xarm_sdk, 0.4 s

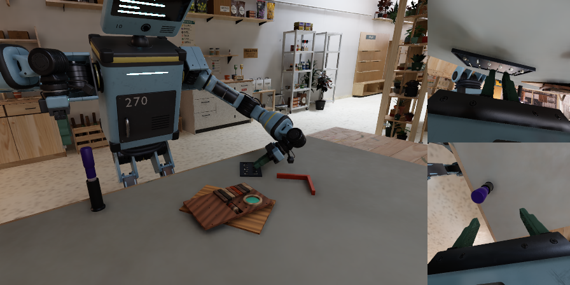R 338 -331 282, 0 0 -100, 100 -7 0, 85. L 408 365 30, -48 -64 -60, 80 -60 0, 16. Base. Camera 1143 -336 472, -80 51 -31, 55 83 -3
right.set_servo_cartesian([338.0, -330.9, 282.0, -179.8, 0.0, 85.9])
right.set_gripper_position(658)
left.set_servo_cartesian([408.4, 365.1, 30.0, -180.0, 53.0, 53.0])
left.set_gripper_position(125)
base.move(0.0, 0.0, 0.0)

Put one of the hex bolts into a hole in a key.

right.set_servo_cartesian([337.8, -330.8, 281.9, -179.8, 0.0, 85.9])
left.set_servo_cartesian([408.5, 366.3, 23.2, -180.0, 53.0, 54.7])
left.set_gripper_position(86)
base.move(0.0, 0.1, 0.0)
